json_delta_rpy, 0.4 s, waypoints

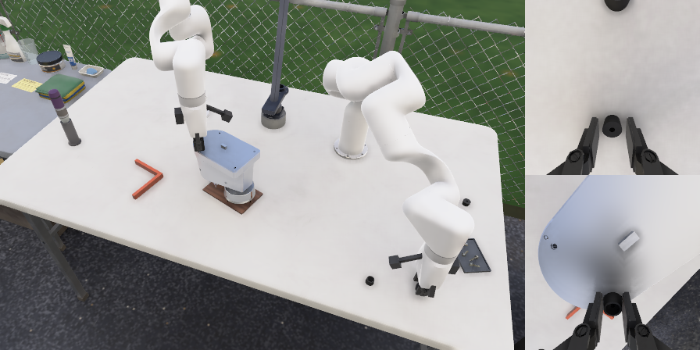R 439 -96 218, 0 0 -100, 87 50 0, 24. L 579 624 34, 0 0 -100, -98 -21 0, 34. Camera 1255 409 1010, -66 -24 -71, -34 94 0

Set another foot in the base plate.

{"right": {"position": {"x": -0.1, "y": 0.1, "z": 0.2}}, "left": {"position": {"x": 0.6, "y": -0.6, "z": -0.4}, "grip": 0.00}}
